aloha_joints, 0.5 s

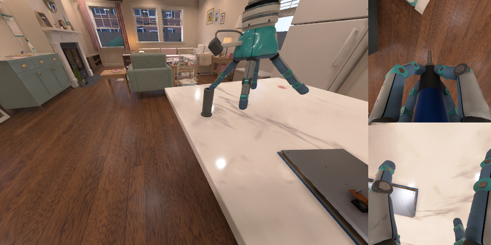R joints 89 38 -80 90 95 -91 97, 461 -126 160, -7 -13 -99, 88 -47 0, 126, tips 0 -73 123, 95 0 110, 0 73 123, -94 0 110. L joints 60 97 -36 120 -70 101 -147, 345 403 302, 0 -1 -100, -99 17 0, 23, tips 0 19 122, 18 0 122, 0 -18 122, -19 0 122. Torso joints 415. Base. Camera 164 7 266, 83 7 -56, 8 -100 0
[1.044, 1.694, -0.633, 2.087, -1.218, 1.754, -2.564, 0.19, 0.000, 0.019, 0.122, 0.018, 0.000, 0.122, 0.000, -0.018, 0.122, -0.019, 0.000, 0.122, 1.559, 0.659, -1.404, 1.569, 1.658, -1.593, 1.700, 1.00, 0.000, -0.073, 0.123, 0.095, 0.000, 0.110, 0.000, 0.073, 0.123, -0.094, 0.000, 0.110, 0.415, 0.000, 0.000, 0.000]

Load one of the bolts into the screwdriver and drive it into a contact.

[1.068, 1.645, -0.636, 2.075, -1.236, 1.779, -2.558, 0.07, 0.000, -0.009, 0.103, -0.019, 0.000, 0.091, 0.000, 0.019, 0.090, 0.019, 0.000, 0.090, 1.551, 0.691, -1.401, 1.602, 1.659, -1.590, 1.722, 1.00, 0.000, -0.073, 0.124, 0.097, 0.000, 0.108, 0.000, 0.072, 0.123, -0.097, 0.000, 0.107, 0.415, -0.021, 0.001, -0.023]
